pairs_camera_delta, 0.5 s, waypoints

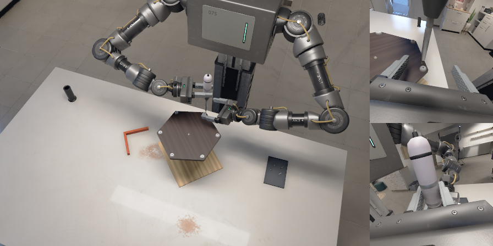R 104 -134 1320, 100 6 -7, -9 82 -56, 34. L 115 -66 1442, -79 -19 58, 52 -71 47, 100. Base. Camera 1402, -3 -56 -83

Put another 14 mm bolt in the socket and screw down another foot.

R: position x=-7 y=+7 z=+20 rotation rx=+0.0 ry=-0.9 rz=-1.3 grip=-34 | L: position x=-7 y=-4 z=+2 rotation rx=-0.5 ry=+2.4 rz=+0.8 | base forward=+0 left=+0 turn_left=+0.0
